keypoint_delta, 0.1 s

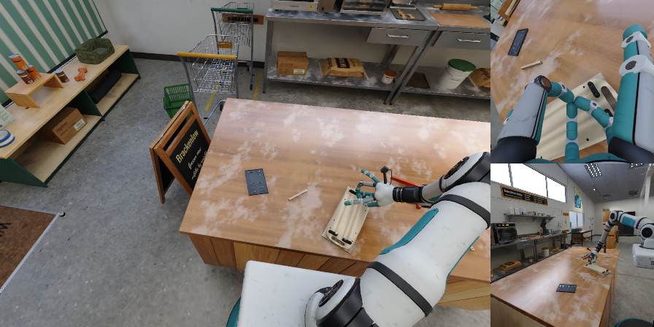R 496 830 496, -61 65 46, 51 76 -39, 5, tips 0 -9 131, 104 -34 137, 7 8 132, -7 9 132, -103 -33 137. Base. Camera 900, 0 78 62, 100 0 0

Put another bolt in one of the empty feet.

R513501498501504497496497501t500500500i500500500m498500500r502499499l500500500 B500500500
